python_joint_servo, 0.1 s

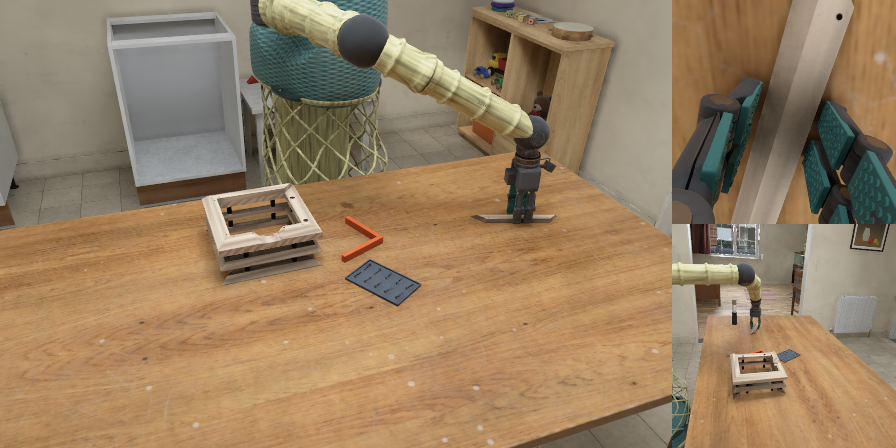R joints 93 3 59 76 -79 -58 6, 779 187 25, 3 6 -100, 90 -44 0, 42. Torso joints 678. Base. Camera 1705 -862 816, -74 39 -54, 46 89 1
arm.servo_j([1.632, 0.044, 1.036, 1.330, -1.373, -1.007, 0.104])
arm.gripper.move(0.042)
torso.move(0.678)
base.move(0.000, 0.000, 0.000)

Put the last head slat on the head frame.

arm.servo_j([1.634, 0.071, 1.040, 1.369, -1.407, -0.926, 0.129])
arm.gripper.move(0.039)
